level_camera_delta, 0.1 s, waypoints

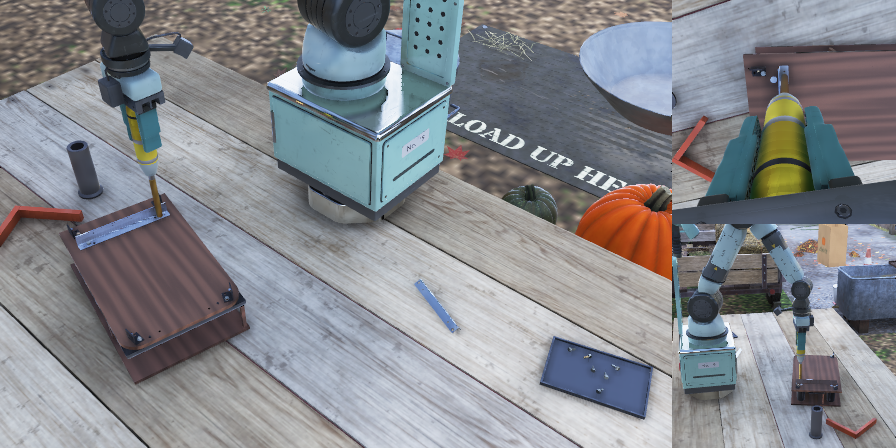R -311 632 940, 0 100 0, 68 0 -73, 34. Camera 871, -1 66 75, 100 1 0

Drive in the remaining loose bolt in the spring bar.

R501499500501500501466
